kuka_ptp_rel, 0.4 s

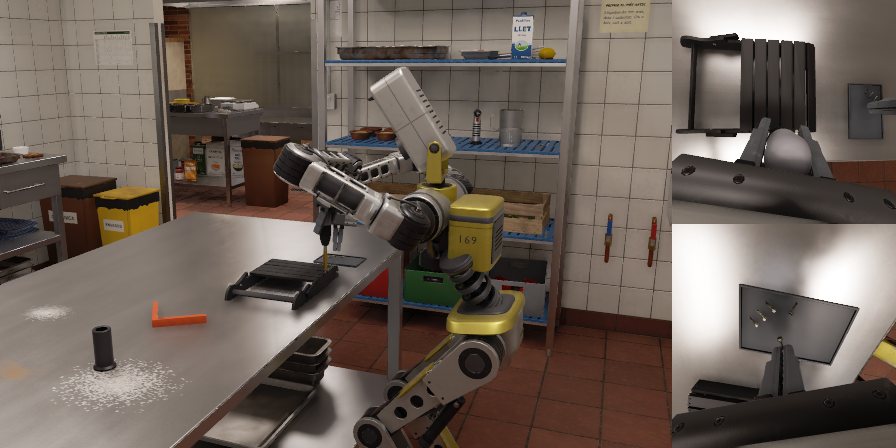R joints 112 55 -118 110 -76 69 115, 424 -216 50, 3 16 -99, -90 -42 -10, 2. L joints 121 20 -97 120 -88 79 -89, 371 5 171, 42 -7 -90, -16 -99 0, 34. Torso joints 262. Base. Camera -442 1716 653, 40 -89 -24, -91 -41 -1

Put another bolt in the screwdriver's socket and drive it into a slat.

R: PTP_REL {A1 -6.46, A2 2.04, A3 7.32, A4 -2.31, A5 6.88, A6 -6.04, A7 -43.04}
R: GRIP(0.2)
L: PTP_REL {A1 -0.45, A2 -0.17, A3 -0.49, A4 0.39, A5 -0.78, A6 -0.37, A7 0.62}
L: GRIP(24.4)
SET_torso({t1 3.0})
